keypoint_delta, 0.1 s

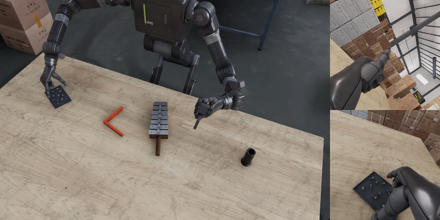R -585 1039 994, 28 94 -20, -57 -1 -82, 71, tips 15 -11 123, 15 105 124, 6 44 74, -10 40 66, -21 39 59. L 115 773 699, -94 -24 22, 20 13 97, 0, tips 65 -95 79, 22 -39 73, 5 -35 68, -11 -35 68, -30 -50 76. Base. Camera 1083, 1 77 64, 100 -1 0

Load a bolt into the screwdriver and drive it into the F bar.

R500500500503500504497500496t500499501i500500500m500500500r500500499l500500500 L500499500500501500500501500t499499500i500500496m500498496r500498498l500500499 B500500500
